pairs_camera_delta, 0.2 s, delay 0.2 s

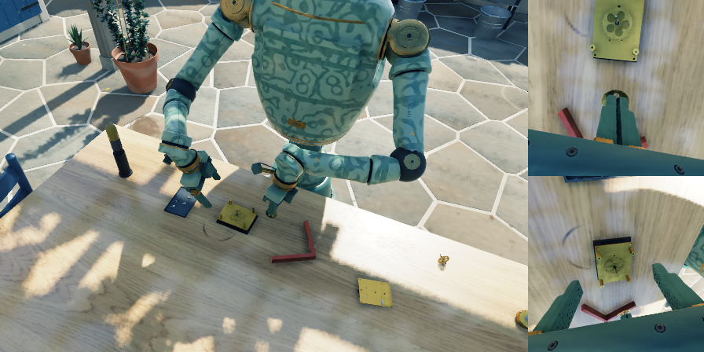R -156 42 1129, 35 59 72, 19 -80 57, 90. L 24 100 1129, -24 67 70, 51 -53 68, 2. Base. Camera 983, 3 -69 -72

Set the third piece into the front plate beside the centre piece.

R: position x=+0 y=+0 z=+0 | L: position x=+0 y=+0 z=+0 grip=-2 | base forward=-1 left=-70 turn_left=+0.3
